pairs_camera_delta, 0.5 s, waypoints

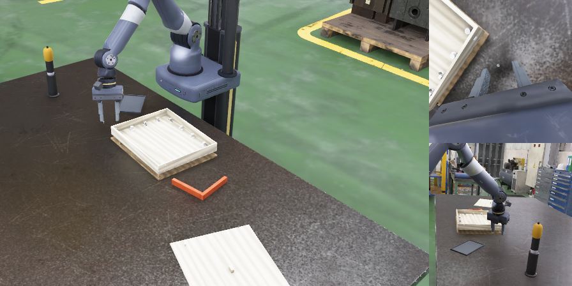R -400 -96 2008, 1 96 26, -100 3 -8, 47. Base. Camera 1062, 5 -84 -54

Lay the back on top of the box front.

position x=-24 y=-20 z=-24 rotation rx=+0.0 ry=+33.6 rz=+8.0 grip=+43 | base forward=+0 left=+0 turn_left=+0.0
